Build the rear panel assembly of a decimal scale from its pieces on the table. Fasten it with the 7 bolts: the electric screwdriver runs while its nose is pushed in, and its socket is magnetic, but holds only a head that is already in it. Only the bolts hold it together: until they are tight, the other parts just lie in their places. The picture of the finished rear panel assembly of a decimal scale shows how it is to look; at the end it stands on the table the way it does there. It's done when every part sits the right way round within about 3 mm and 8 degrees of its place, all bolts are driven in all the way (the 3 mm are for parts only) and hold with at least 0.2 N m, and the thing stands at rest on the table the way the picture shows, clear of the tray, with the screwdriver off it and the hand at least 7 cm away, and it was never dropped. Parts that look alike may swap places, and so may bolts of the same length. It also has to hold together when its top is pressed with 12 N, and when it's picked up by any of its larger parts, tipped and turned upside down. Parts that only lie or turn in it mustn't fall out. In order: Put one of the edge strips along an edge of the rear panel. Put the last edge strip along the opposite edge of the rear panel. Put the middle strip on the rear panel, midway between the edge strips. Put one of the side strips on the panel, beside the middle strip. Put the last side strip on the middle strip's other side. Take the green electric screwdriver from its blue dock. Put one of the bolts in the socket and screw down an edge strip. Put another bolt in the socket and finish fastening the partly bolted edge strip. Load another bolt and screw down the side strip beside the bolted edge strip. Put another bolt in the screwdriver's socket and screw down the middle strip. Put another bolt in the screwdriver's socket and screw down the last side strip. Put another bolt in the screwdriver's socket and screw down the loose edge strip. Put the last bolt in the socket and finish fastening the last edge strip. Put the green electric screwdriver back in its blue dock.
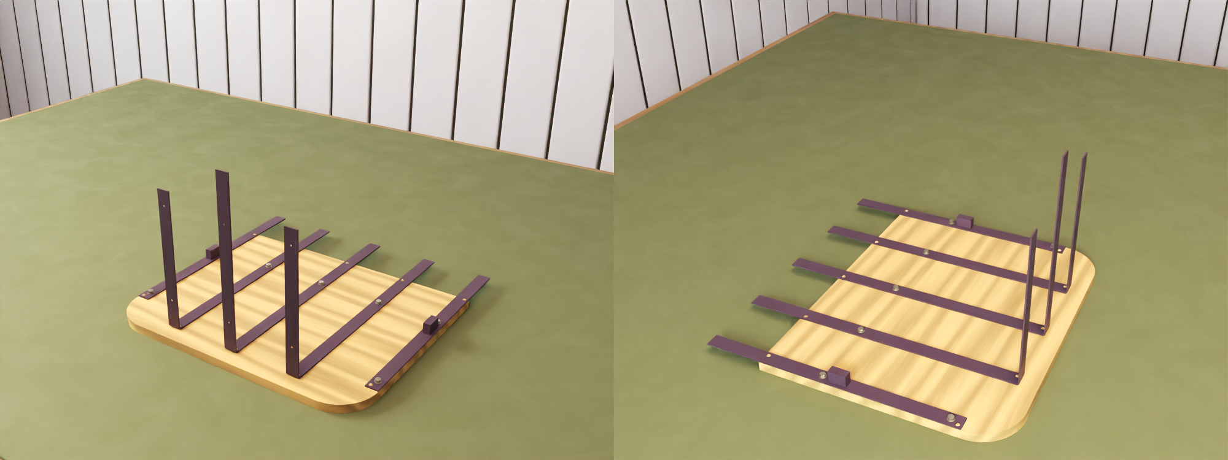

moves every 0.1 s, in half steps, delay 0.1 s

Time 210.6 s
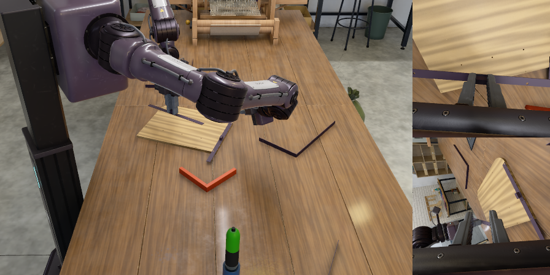C534 R531676550456550575525587457025e506609447 L469701580503600494569493428017e448577634

R516470482487500492500 L446508530506568499500e474540551
R516472484489500493500 L446510528504566498500e470542551
R516474486489500493500 L448510528504566500500e468546549
R514476485489500495500 L450508528506564501500e464548546
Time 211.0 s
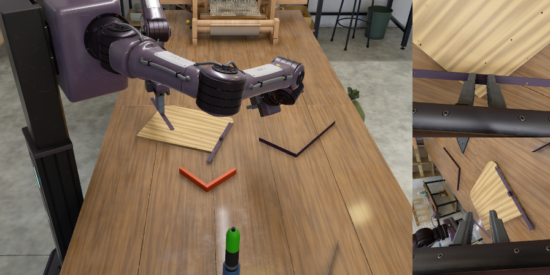C534 R535670546460559570530581449025e506605446 L458703586501600496525496403017e441587645

R512476485489498495500e507482509 L453508527504560498500e463548542
R510478487491498495500 L457508523504554498500e463544538
R509480491493500495500 L463508520504546500500e468540531
R505486491493500495500e505494507 L470512517504538500500e471538523
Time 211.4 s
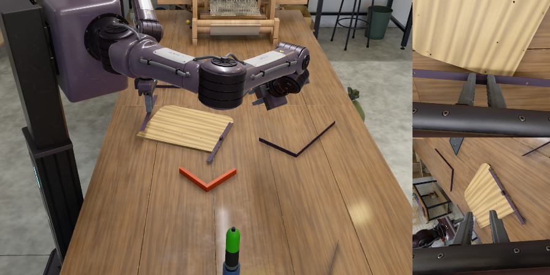C534 R539665543462566565533575443025e507601447 L448705592500600499481499402017e433596654

R507486491493500495500 L479518512502528500500e476538517
R505486493494500497500 L487526505e485538510
R502488496496500498500 L496524502
R500494498 L498514502500500498500
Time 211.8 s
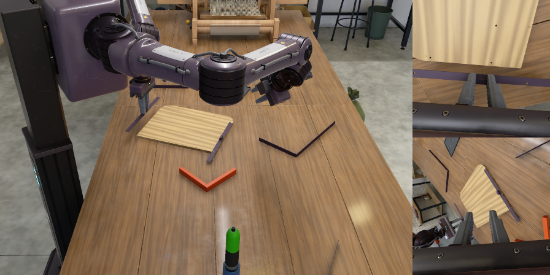C534 R540662541464570562535572440025e507599448 L444710594499600500465500406017e430604656

L498502500
hold
L498498500500500500500
hold
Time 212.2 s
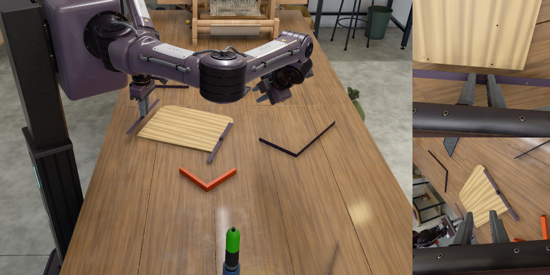C534 R541662541464570562535571439025e507599448 L444711594500600500465500406017e430604656

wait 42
L498500500
L498512500
L498524498
L496528498
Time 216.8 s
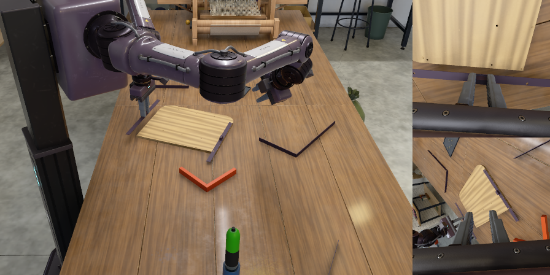C534 R541662541464570562535571439025e507599448 L445713594500600500465500406017e431606655

L496526498
L496520498
L496514500
hold
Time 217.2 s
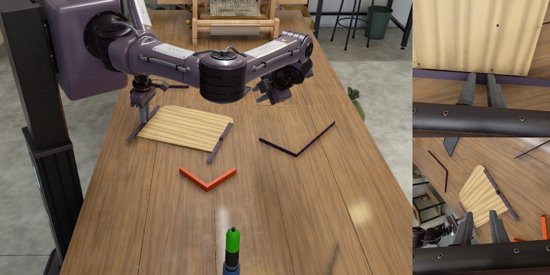C534 R541662541464570561535571439025e507599448 L444718593500600500465500406017e432609655

hold
hold
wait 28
L500500500
L504502498
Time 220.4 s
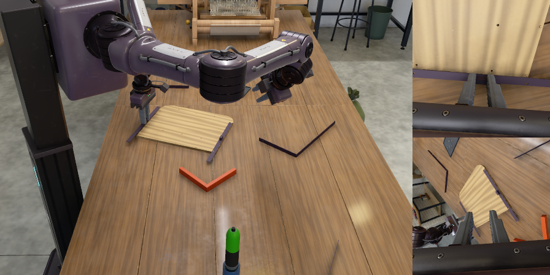C534 R541662541464570562535571439025e507599448 L444719593500600500465500406017e432610655

L507502495
L509502495
L508502497
L504502498
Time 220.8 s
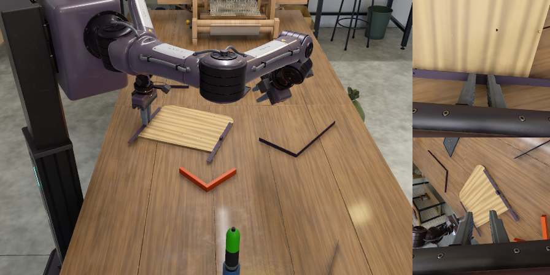C534 R541662541464570562535571439025e507599448 L447719592500600500465500406017e433610653

hold
hold
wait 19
L496500500
L496506502
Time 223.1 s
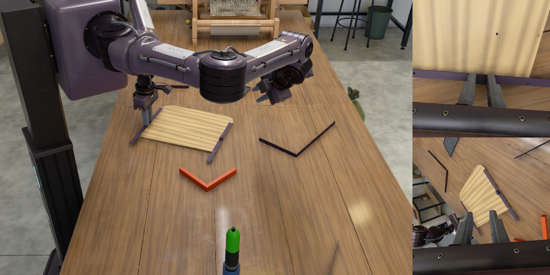C534 R541662541464570562535571439025e507599448 L447720592500600500465500406017e433610653

L496508502
L498506502
hold
hold
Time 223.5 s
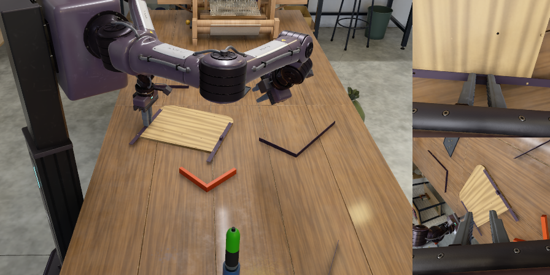C534 R541662541464570562535571439025e507599448 L447721592500600500465500406017e433611653

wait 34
L496502500500500498515
L496502500500500498513
hold
hold
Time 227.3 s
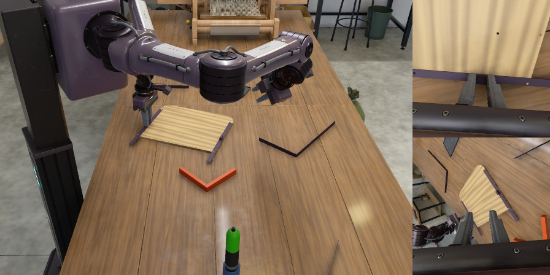C534 R541662541464570561535571439025e507599448 L447721592501600500465500406026e433611653

R496498500
L500498502
hold
hold
